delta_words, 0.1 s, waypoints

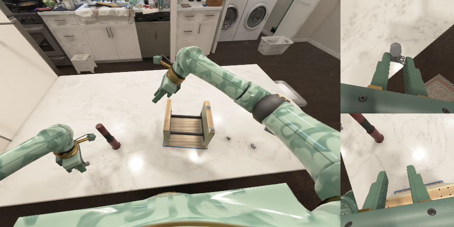R -61 377 378, -60 80 -2, 11 11 99, 31. L -388 569 140, -6 98 -20, 57 -13 -81, 22. Base. Camera 680, 0 79 61, 100 0 0

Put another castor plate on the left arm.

R left 36 down 12 away 8 tipnear 9 cw 5 tipleft 3 L right 50 up 80 away 10 tipaway 6 ccw 1 tipright 6 close 22 B500500500
